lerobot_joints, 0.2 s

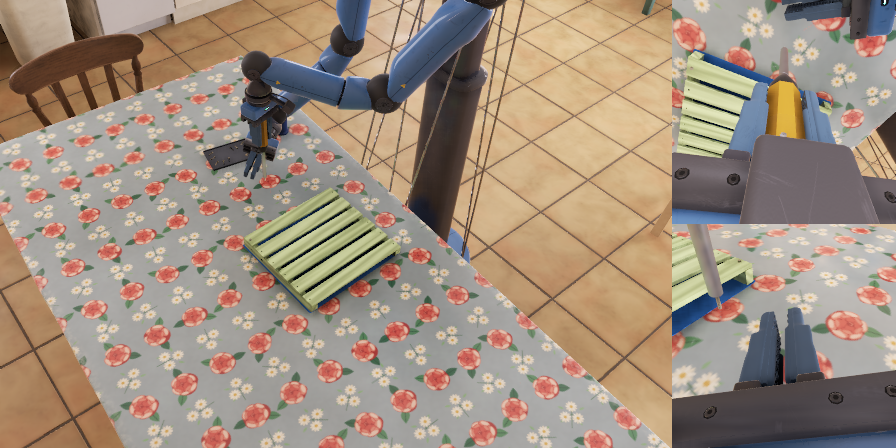R joints 25 -2 51 98 -61 38, 472 -184 80, 77 60 -23, 64 -73 22, 10. L joints -42 26 79 0 -105 -30, 456 -129 244, 0 0 -100, -95 -30 0, 29. Torso joints 826. Base. Camera 1132 1090 1414, -41 -54 -74, -81 59 2
{"right_j1.pos": 24.6, "right_j2.pos": -1.5, "right_j3.pos": 51.2, "right_j4.pos": 97.8, "right_j5.pos": -60.9, "right_j6.pos": 37.9, "right_grip.pos": 10, "left_j1.pos": -42.5, "left_j2.pos": 26.1, "left_j3.pos": 78.9, "left_j4.pos": 0.0, "left_j5.pos": -104.9, "left_j6.pos": -30.2, "left_grip.pos": 31, "t1.pos": 825.9, "forward.pos": 0.0, "left.pos": 0.0, "turn_left.pos": 0.0}

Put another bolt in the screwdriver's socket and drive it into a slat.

{"right_j1.pos": 28.0, "right_j2.pos": 3.7, "right_j3.pos": 49.1, "right_j4.pos": 85.4, "right_j5.pos": -65.8, "right_j6.pos": 31.5, "right_grip.pos": 10, "left_j1.pos": -43.4, "left_j2.pos": 18.1, "left_j3.pos": 89.7, "left_j4.pos": 0.0, "left_j5.pos": -107.9, "left_j6.pos": -29.3, "left_grip.pos": 0, "t1.pos": 826.0, "forward.pos": -0.1, "left.pos": 0.0, "turn_left.pos": 0.0}
